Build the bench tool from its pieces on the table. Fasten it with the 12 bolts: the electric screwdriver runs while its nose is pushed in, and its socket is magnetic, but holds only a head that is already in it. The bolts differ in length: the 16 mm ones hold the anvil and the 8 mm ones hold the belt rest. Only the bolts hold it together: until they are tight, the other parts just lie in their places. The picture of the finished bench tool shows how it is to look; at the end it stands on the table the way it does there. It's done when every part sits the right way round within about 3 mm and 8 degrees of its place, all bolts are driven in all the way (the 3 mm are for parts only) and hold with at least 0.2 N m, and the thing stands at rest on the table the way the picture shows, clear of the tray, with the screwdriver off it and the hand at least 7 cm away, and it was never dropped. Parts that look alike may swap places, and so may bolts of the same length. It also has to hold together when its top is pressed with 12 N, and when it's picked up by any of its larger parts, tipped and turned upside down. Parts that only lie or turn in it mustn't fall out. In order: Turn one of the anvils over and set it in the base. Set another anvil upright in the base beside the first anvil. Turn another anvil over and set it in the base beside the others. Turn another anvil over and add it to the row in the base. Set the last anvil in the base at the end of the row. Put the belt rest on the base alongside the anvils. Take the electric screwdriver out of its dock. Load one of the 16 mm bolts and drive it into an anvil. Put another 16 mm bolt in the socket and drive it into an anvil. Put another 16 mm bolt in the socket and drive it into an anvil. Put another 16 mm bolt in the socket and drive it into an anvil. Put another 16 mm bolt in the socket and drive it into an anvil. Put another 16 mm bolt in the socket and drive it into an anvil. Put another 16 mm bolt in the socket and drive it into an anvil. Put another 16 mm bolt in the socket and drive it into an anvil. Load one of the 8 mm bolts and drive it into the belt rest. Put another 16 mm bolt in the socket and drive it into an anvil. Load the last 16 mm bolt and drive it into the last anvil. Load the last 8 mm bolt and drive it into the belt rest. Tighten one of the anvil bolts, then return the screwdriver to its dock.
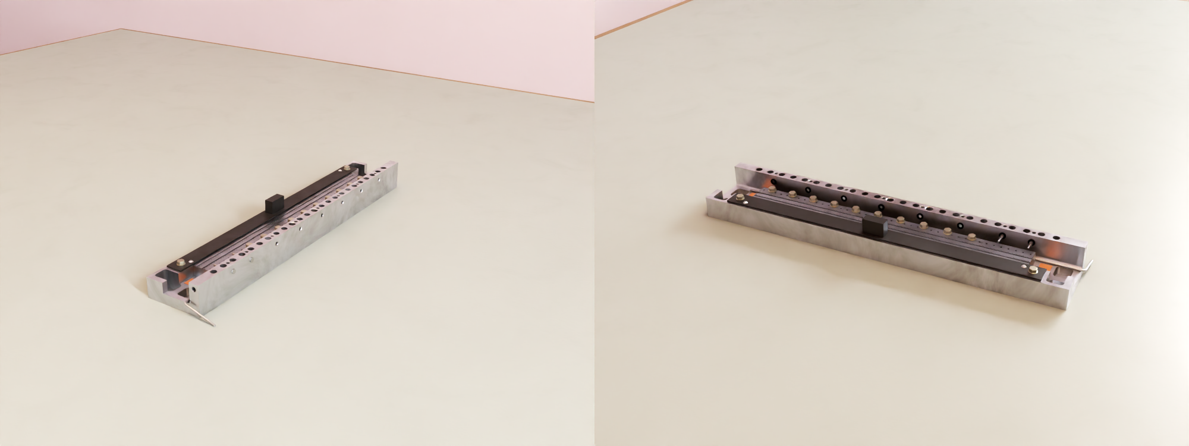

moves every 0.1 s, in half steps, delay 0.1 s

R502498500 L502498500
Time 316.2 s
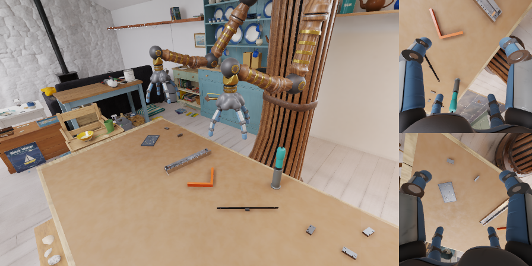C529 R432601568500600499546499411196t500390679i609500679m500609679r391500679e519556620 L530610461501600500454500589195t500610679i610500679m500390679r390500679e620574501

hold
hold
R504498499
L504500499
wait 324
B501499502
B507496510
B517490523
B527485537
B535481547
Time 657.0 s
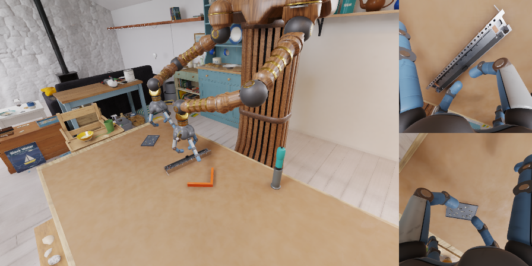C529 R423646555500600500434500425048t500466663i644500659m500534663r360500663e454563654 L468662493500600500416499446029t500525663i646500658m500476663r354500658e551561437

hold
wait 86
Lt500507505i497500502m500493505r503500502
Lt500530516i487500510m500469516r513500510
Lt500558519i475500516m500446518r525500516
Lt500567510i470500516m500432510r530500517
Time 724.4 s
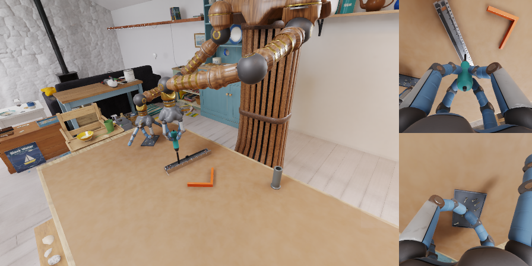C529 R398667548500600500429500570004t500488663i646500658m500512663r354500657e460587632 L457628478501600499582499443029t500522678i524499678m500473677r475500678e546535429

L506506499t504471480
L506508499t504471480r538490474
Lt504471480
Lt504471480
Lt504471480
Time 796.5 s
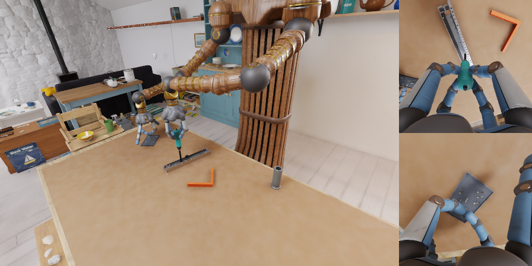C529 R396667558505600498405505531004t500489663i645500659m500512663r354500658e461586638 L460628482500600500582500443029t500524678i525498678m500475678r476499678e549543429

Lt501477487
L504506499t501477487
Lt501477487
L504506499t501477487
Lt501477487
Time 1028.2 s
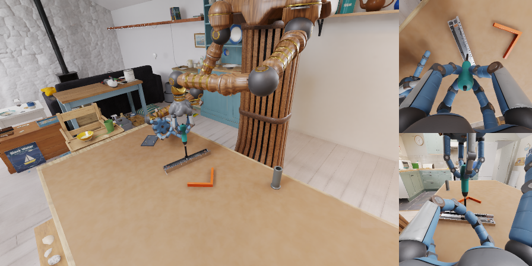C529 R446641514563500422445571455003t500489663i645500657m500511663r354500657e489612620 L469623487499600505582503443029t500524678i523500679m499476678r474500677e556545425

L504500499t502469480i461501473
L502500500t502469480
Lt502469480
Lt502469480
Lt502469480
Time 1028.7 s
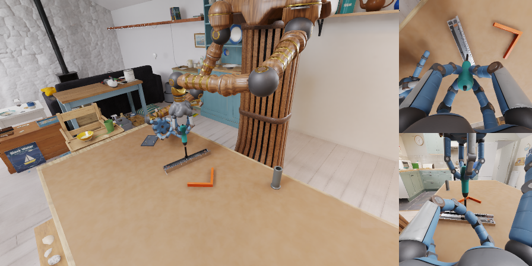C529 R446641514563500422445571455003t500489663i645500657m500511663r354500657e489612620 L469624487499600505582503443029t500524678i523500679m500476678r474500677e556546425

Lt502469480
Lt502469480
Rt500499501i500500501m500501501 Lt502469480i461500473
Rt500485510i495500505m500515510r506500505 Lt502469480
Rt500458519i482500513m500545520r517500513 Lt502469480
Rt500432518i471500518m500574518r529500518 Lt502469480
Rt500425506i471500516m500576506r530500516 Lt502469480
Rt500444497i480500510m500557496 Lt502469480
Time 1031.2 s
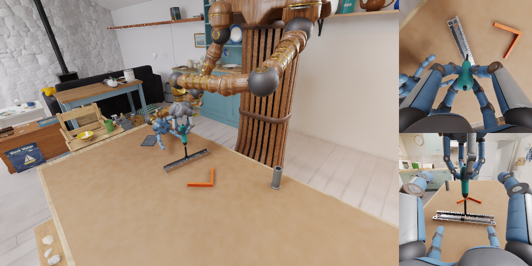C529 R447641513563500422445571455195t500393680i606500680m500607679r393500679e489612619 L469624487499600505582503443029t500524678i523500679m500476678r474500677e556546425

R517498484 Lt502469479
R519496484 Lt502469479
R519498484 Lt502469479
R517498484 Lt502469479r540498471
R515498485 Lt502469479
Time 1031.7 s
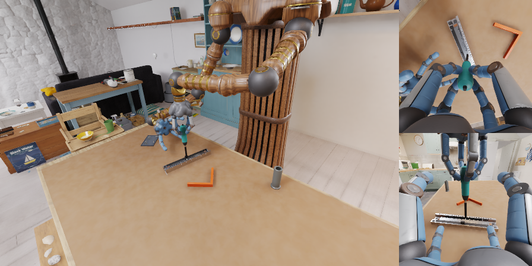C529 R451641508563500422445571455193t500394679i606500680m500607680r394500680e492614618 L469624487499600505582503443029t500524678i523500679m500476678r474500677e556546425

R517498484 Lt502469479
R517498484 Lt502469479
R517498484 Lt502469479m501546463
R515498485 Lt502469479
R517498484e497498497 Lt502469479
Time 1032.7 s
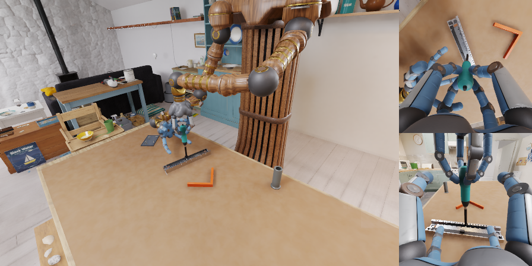C529 R458641499563500422445571455193t500394679i606500680m500607680r394500680e495616615 L469624487499600505582503443029t500524678i523500679m500476678r474500677e556546425

R520500479 Lt502469479
R526498476 Lt502469479
R529496471 Lt502469479
R528496469 Lt502469479
R526498470e500502492 Lt502469479
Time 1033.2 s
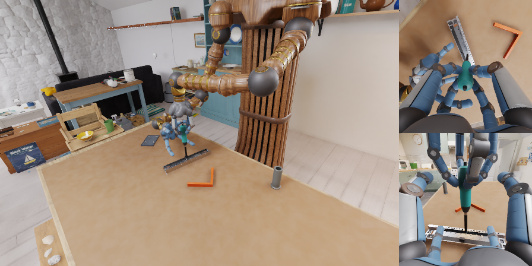C529 R463641494563500422445571455193t500394679i606500680m500607680r394500680e499618611 L469624487499600505582503443029t500524678i523500679m500476678r474500677e556546425

R522498477 Lt502469479
R517498484 Lt502469479
R510498492 L504496501t502469479
Lt502469479
Lt502469479
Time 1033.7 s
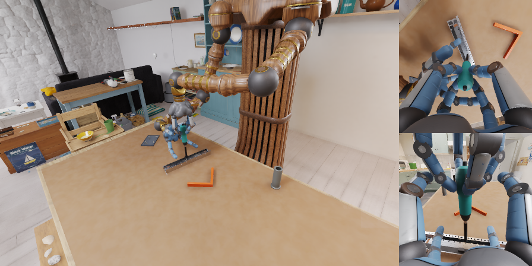C529 R468641487563500422445571455193t500394679i606500680m500607680r394500680e500618610 L469624487499600505582503443029t500524678i523500679m500476678r474500677e556546425

R504498501 Lt502469479
Lt502469479
Lt502469479
Rt500510503i485500504m500485504r515500504 Lt502469479
Rt500524504i464500505m500464505r536500505 Lt502469479
Rt500537504i445500502m500444502r556500502 Lt502469479
Rt500532500i451500497m500451497r549500497 Lt502469479i461499473
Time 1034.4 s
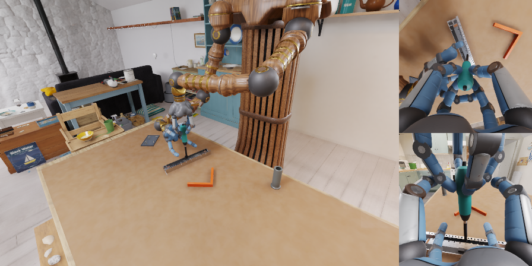C529 R468641487563500422445571455152t500411683i582500684m500583685r418500684e500618610 L469624487499600505582503443029t500524678i523500679m500476678r474500677e556546425

Rt500524496i466500492m500466492r534500492 Lt502469479
Rt500535487i462500478m500462478r538500478 Lt502469479
Rt500535485i470500480m500470480r530500480 Lt502469479
Rt500540484i467500481m500467481r533500481 Lt502469479
Rt500523492i477499490m500479491r524501489 Lt502469479m500546463
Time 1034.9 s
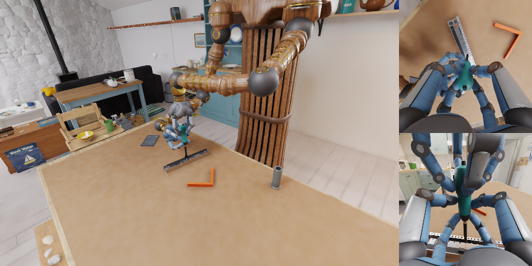C529 R468641487563500422445571456044t500462673i528501669m500526668r472499669e500618610 L469624487499600505582504443029t500524678i523500679m500476678r475500677e556546425

Rt500518494i476499489 Lt502469479
Ri475498486m499477487r524501486 Lt502469479
L502498502t502469479
Rr525502485 Lt502469479
Lt502469479
Lt502469479
Lt502469479i461500473
Lt502469479
Lt502469479
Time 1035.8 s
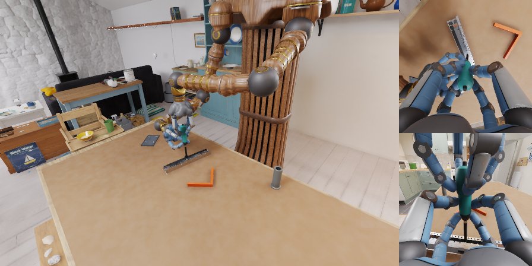C529 R468641487563500422445571455039t500468674i527502671m501525671r473499671e500618610 L469624487499600505582503443029t500524678i523500679m499476678r474500677e556546425

Rr525503486 Lt502469479
Lt502469479
R504498499m498476485r525503485 Lt502469479
R504502499 L504500499t502469479
R504504499i475498485r525504485 L504502499t502469479
R504504499 L502504500t502469479
R504504499 L502504502t502469479
R504504501t500516492 L502504502t502469479
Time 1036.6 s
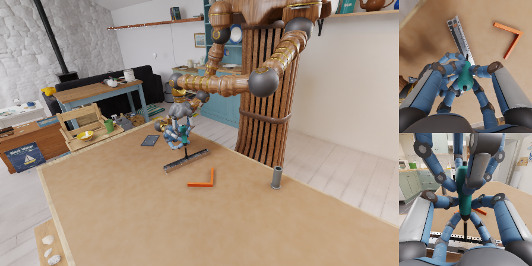C529 R468642487563500422445571455038t500468674i527503671m501526671r473499672e500618609 L469625487499600505582503443029t500524678i523500679m500476678r474500677e556546425

R504504501 L504502501t502469479
R504504499 L504500501t502469479r540498472
R504506499m497476485r525505485 L502502500t502469479
R504508499i474498484 L502502500t502469479
R504508499 Lt502469479
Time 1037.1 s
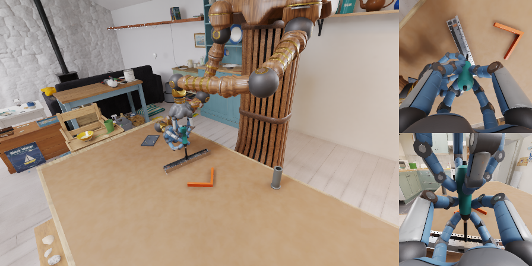C529 R468643487563499422445571455038t500468674i527502672m502525671r474499671e500618609 L469626487499600505582503443029t500524678i523500679m500476678r474500677e556547425

Rr524506485 L502500502t502469479
L502500502t502469479
L502502500t502469479
R504504499m495477485r523507485 Lt502469479
Lt502469479
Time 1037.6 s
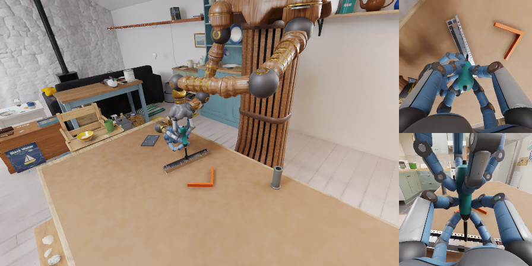C529 R468644487563499422446571455037t500468674i527502672m502525670r474499671e500618609 L469627487499600505582503443029t500524678i523500679m500476678r474500677e556547425

R504504499t500515492 Lt502469479
Rr523508485 L502502502t502469479
R504504499 Lt502469479
Lt502469479
R504504499 Lt502469479
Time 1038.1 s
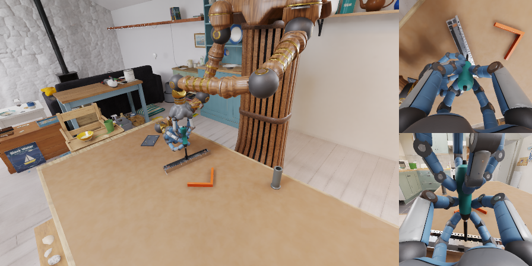C529 R468644487563499422446571455037t500468674i527502672m502524670r474499671e500618609 L469627487499600505582503443029t500524678i523500679m500476678r474500677e556548425

Rt500515493m494477485 L502502500t502469479
R504504499r523509486 Lt502469479
R504506499 Lt502469479
Lt502469479
L502502502t502469479
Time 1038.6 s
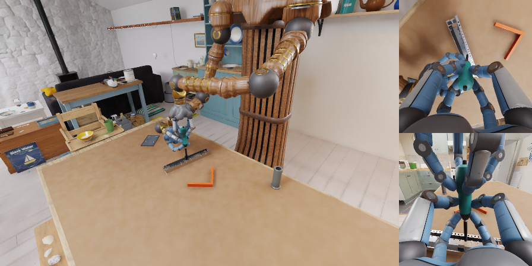C529 R468645487563499422446571455037t500468674i527502672m502524670r475498671e499618609 L469627487499600505582503443029t500524678i523500679m500476678r474500677e556548425

Lt502469479
Rr523510486 Lt502469479
L502502500t502469479
Rt501514493i474497484m493476485 Lt502469479
R504506499t501514493i474497483m493476484 Lt502469479i461499474
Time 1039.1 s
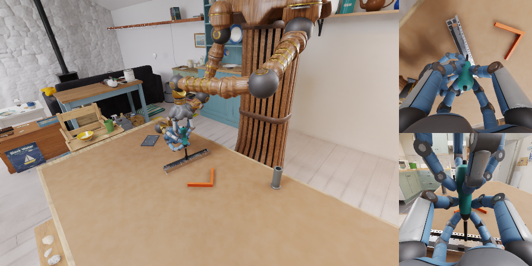C529 R468645487563499422446571455037t500468674i527503672m502524670r475499671e499618609 L469628487499600505582503443029t500524678i523500679m500476678r474500677e556548425

Rt501514493 Lt502469479
Rt501514493m492476484r523511486 L502502500t502469479
Rt501514493 Lt502469479
Rt501514493 L502502500500500500500t502469479
Rt501514493 Lt502469479
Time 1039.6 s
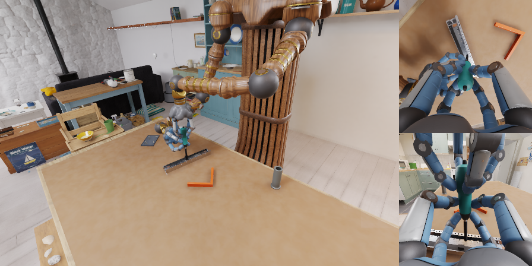C529 R468645487563499422446571455037t500468674i527503671m502524670r475499671e499618609 L469628487499600505582503443029t500524678i523500679m500476678r474500677e556548425

R504506499t501514493i474496483 Lt502469479
Rt501514493 L502502502t502469479
Rt501514493 Lt502469479
Rt501514493m491476483r523512485 Lt502469479
Rt501513493 L502502500t502469479
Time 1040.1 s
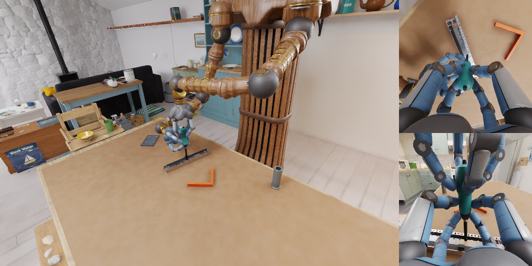C529 R468645487563499422446571455037t500468674i527502671m503524670r475499671e499618609 L469628487499600505582503443029t500524678i523500679m500476678r474500677e556548426

Rt501513493 Lt502469479
Rt501513493 Lt502469479r540499472
R504504499t501513494r523513486 Lt502469479
R504506499t501513494m490476483 L502502500t502469479
Rt501513494 Lt502469479
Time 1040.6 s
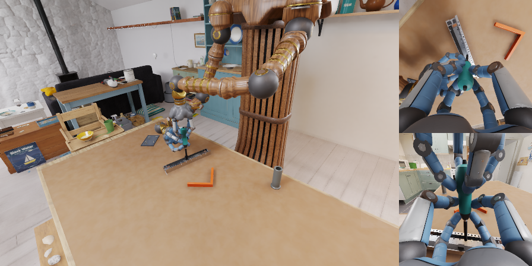C529 R468645487563499422446571455037t500468674i527502671m503524670r475499671e499618609 L469628487499600505582503443029t500524678i523500679m500476678r474500677e556548426

R504504499t501513494 Lt502469479
Rt501513494 L502502500t502469479m500546464
Rt501513494i474495483m490475483 Lt502469479
R504504499t501513494 L502502502t502469479
Rt501513494r523514486 Lt502469479
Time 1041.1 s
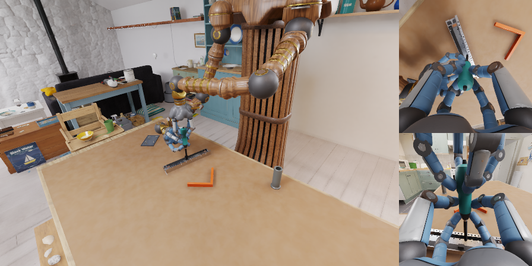C529 R468646487563499422446571455037t500468674i527503671m502524670r475499671e499618608 L469628487499600505582503443028t500524678i523499679m499476678r474501677e556548426

R504506499t501513494m489475482 Lt502469479i462500474r540497472
Rt501513494 Lt502469479r540498472
R504504499t501513494 L502502500t502469479
Rt501513494 Lt502469479
R504506499t501513494 Lt502469479
Rt501513494m488475482r523515485 Lt502469479
Rt501513494 Lt502469479
Rt501513494 Lt502469479
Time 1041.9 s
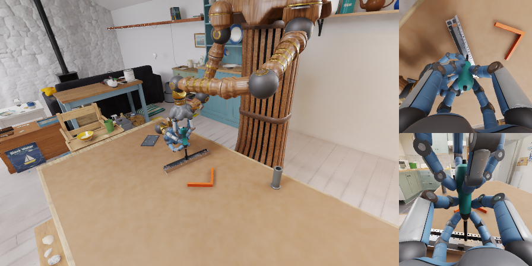C529 R468646487563499422446571455037t500467674i527502671m503524670r475499671e499618608 L469628487499600505582503443029t500524678i523500679m499476678r474500677e556548426

Rt501513494 Lt502469479
Rt501513494i474494483 Lt502469479
Rt501513494e610534352 Lt502469479i461500473e564832707
Rt501513494m487475482r522516485 Lt502469479
Rt500518490i479497488m500481489r524503486 Lt500469480i459500468m502543468r542499470
Rm499480488 Lt500469481r542498471
Rt500517492
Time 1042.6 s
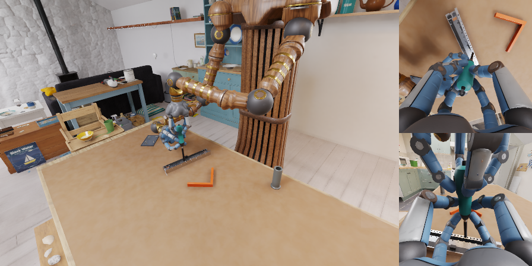C529 R464641485564497424443566450037t500468672i525504670m502525671r474499671e502620598 L464624487496600503580505440029t500525677i522499678m497476679r473502677e558570437

hold
hold
Ri476497486r521501487
Ri475498485
hold
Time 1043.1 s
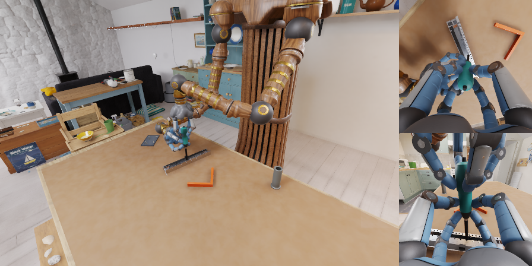C529 R469645487563499422445570454034t500469673i528502672m506522670r478497670e513622590 L470627487499600504582503443028t500525678i523500678m499477678r474501677e564590452

hold
hold
Rm495483489r519506488
hold
Rt500514492m494481487 Li459501469
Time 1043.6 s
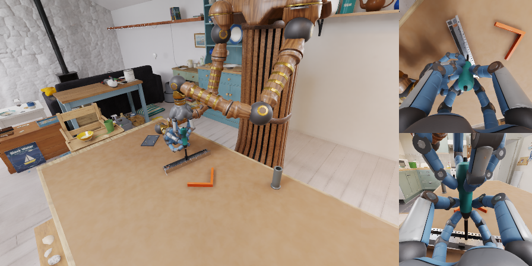C529 R468646487563500423445571455033t500471673i528503672m506523671r478497670e513623590 L469628487499600505582504443028t500525678i522499678m497477678r473502677e564590452

Ri474496485 Lr542498471
hold
Ri475495485
hold
Lm502542469
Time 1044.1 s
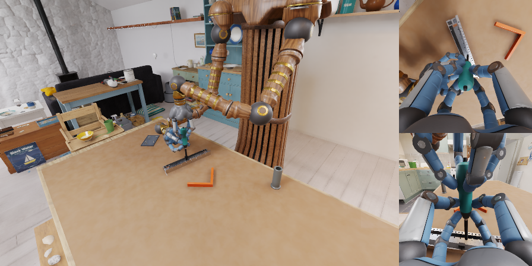C529 R468646487563500422445570455033t500470673i528503672m506523670r478496670e513623590 L469628487499600505582504443028t500525678i522500678m498477678r474502677e564590452

Rr519505488 Lr542498471
hold
hold
Rr519506488 Li459501469
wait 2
Rt500514493
Ri475494485
Lm503542468r542497470
hold
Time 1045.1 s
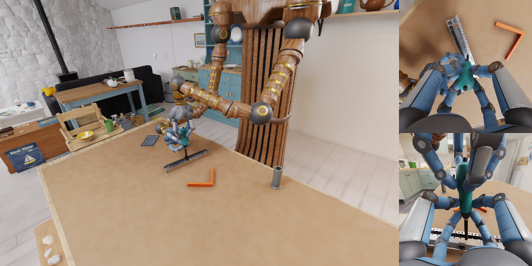C529 R468646487563500422445570455033t500470673i528503672m506522670r478496670e513623590 L469628487499600505582504443028t500525678i522500678m499477678r474501677e564590452

Rt500514492r519507487
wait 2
Rt500512494i478496488m496484490r516504490
Rt500505497i490498495m498493496r507503496
Rt500499500i500500501m500501500r499500500
Rt500499500i501500500
Rt500499500i501500500m500502500r498500500
Rt500498500i501500499m499502500r498500500
Rt500497500i503500500m499504501r496500501
Rt500497500
Ri502499500m500502500 Lr542498470
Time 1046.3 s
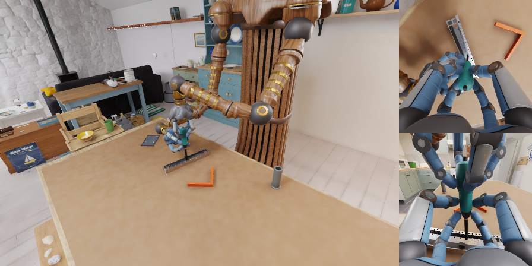C529 R468647487563500422445571455040t500466673i532503673m506526671r475496671e513623590 L469628487499600505582503443028t500525678i523500678m499477678r474501677e564590452

Rt500498501i503499501m499505502r495501502
Rt500495504i507498504m497511505r489502505
Rt500493504i509498505m495513506r486503506
Rt500493503i509498504m496512505r487503505
R497498505t500495502i506499502m497509503r491502503
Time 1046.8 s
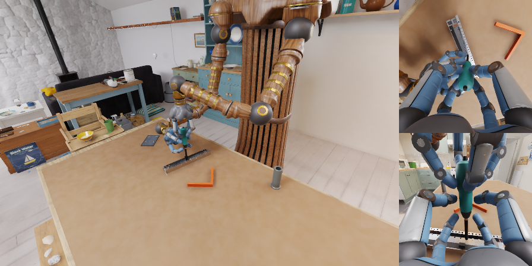C529 R468647487563500422445571455060t500459677i541501677m502538676r462498677e514623590 L469628487499600505582504443028t500525678i523500678m499477678r474501677e564590452

R493498514t500496501i504499501
R481498527t500496501i505500501m499505501r495500501 Li459501470m502542469
R471500537i503500501
R461498549t500495500i506500500m500506500r494500500
R457498558t500498500i502500500m500502500r498500500
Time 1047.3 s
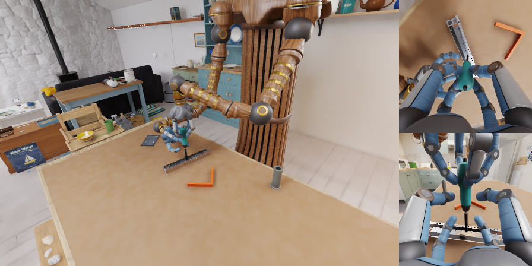C529 R463647494563500422445571456075t500452679i547500679m500547679r453500679e512622591 L469628487499600505582504443028t500525678i523500678m499477678r474501677e564590452

R457498556t500495500i505500500m500506500r494500500
R461498549t500498500i502500500m500502500r498500500
R469498539t500496500i505500500m500505500r495500500
R478498531t500497500
R489498517
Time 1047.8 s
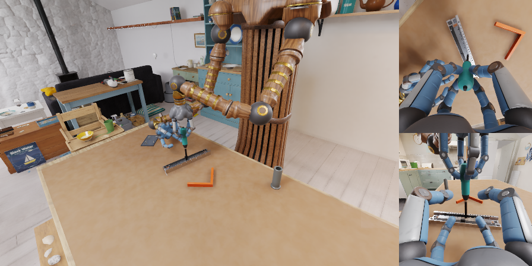C529 R452647507563500422445571455087t500447679i553500679m500553679r447500679e505620593 L469628487499600505582503443028t500525678i523500678m499477678r474501677e564590452

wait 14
Li460501470r543498469
hold
hold
hold
hold
hold
hold
hold
hold
hold
hold
hold
hold
Rt500499501i503500501m500502501r497500501
Rt500488503i519500503m500512503r480500503
Rt500469504i549500501m500531504r451500501
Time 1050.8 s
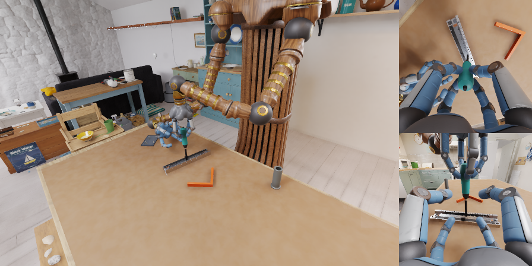C529 R451647508563500422445571455091t500445679i555500679m500555679r445500679e503620593 L469628487499600505582503443028t500525678i523500678m499477678r474501677e564590452

Rt500455501i567500491m500543501r433500491
Rt500463498i568500477m500542497r433500477
Rt500477496
Rt500489497i521500485r479500486
Ri508500493r491500493
